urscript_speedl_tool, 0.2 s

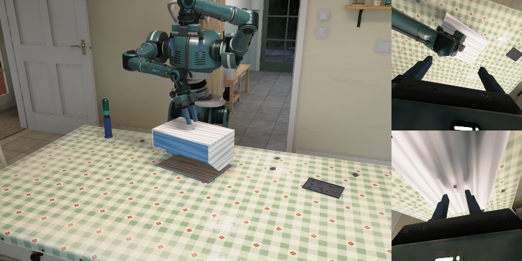R -17 531 1486, 28 94 -21, 57 1 82, 39. L -39 240 1497, 0 100 0, 94 0 -33, 110. Base. Camera 757, 0 36 93, 100 0 0

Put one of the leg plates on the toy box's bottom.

speedl(in_tool([0.087, 0.024, -0.100, 0.07, 0.13, -0.37]), a=5) # right
rq_move(160) # right
speedl(in_tool([0.000, 0.000, 0.000, 0.00, 0.00, 0.00]), a=5) # left
rq_move(0) # left
set_base([0.000, 0.000, 0.00])
